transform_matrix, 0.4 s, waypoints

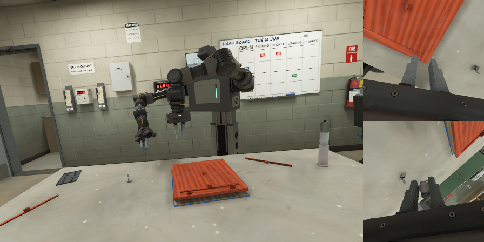R 641 -129 129, 48 61 -62, -39 79 47, 20. L 602 117 216, 1 0 -100, 85 -53 1, 22. Base. Camera 1219 661 428, -75 -64 -16, -64 77 -9
right matrix: -0.782 -0.391 0.484 0.641 -0.014 0.789 0.614 -0.129 -0.623 0.473 -0.623 0.129; gripper: 0.020
left matrix: 0.530 0.848 0.009 0.602 0.848 -0.530 0.004 0.117 0.008 0.005 -1.000 0.216; gripper: 0.022
base: 0.000 0.000 0.000

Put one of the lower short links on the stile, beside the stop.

right matrix: -0.334 -0.807 0.486 0.593 0.149 0.464 0.873 -0.096 -0.931 0.364 -0.035 0.169; gripper: 0.000
left matrix: 0.447 0.894 0.005 0.570 0.894 -0.447 0.004 0.037 0.006 0.003 -1.000 0.261; gripper: 0.019
